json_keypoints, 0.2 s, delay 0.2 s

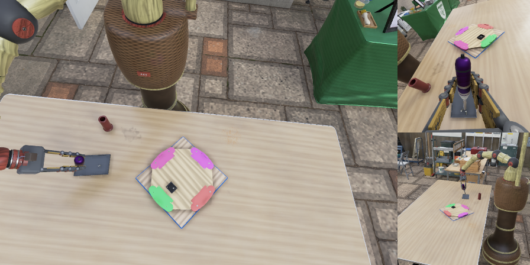R 629 -189 143, -24 69 -68, 97 16 -18, 34. Base. Camera 858 241 959, -45 4 -89, -7 99 8
{"arm": {"points": [657.8, -272.1, 224.5, 602.6, -193.1, 148.1, 654.5, -184.3, 138.4]}, "base": [0.0, 0.0, 0.000]}

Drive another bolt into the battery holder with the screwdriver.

{"arm": {"points": [677.8, -216.2, 222.1, 609.1, -164.1, 136.3, 645.7, -152.8, 123.3]}}
